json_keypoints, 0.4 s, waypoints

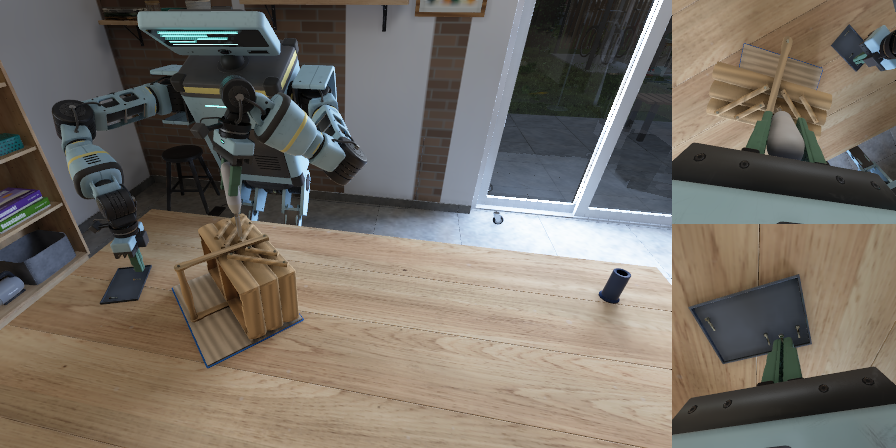R 532 -169 793, 0 0 -100, -94 -34 0, 2. L 529 164 1084, 19 -16 -97, -65 -76 0, 33. Base. Camera 1211 565 1468, -82 -18 -54, -21 98 0
{"right": {"points": [531.5, -169.0, 912.9, 542.3, -165.7, 792.9, 521.6, -173.3, 792.8]}, "left": {"points": [506.3, 183.5, 1200.4, 511.9, 143.6, 1084.3, 546.4, 183.9, 1084.2]}, "base": [0.0, 0.0, 0.000]}

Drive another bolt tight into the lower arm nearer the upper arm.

{"right": {"points": [531.1, -169.1, 912.6, 543.2, -165.4, 792.6, 520.3, -173.5, 792.5]}, "left": {"points": [506.6, 185.8, 1200.9, 523.4, 158.1, 1084.9, 536.3, 173.5, 1084.8]}, "base": [0.0, 0.1, 0.000]}
